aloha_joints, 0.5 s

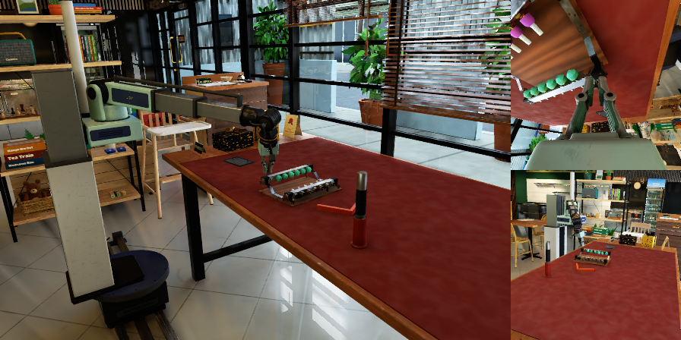R joints 59 84 186 186 16 -96 -128, 505 -636 110, 11 31 -94, -94 35 0, 8. Torso joints 685. Base. Camera -262 -1909 593, 46 83 -31, 87 -50 -4
[1.024, 1.463, 0.186, 0.186, 0.271, -1.677, -2.240, 0.09, 0.685, 0.000, 0.000, 0.000]

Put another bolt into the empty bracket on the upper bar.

[1.047, 1.416, 0.197, 0.197, 0.291, -1.652, -2.281, 0.00, 0.685, 0.000, 0.000, 0.000]
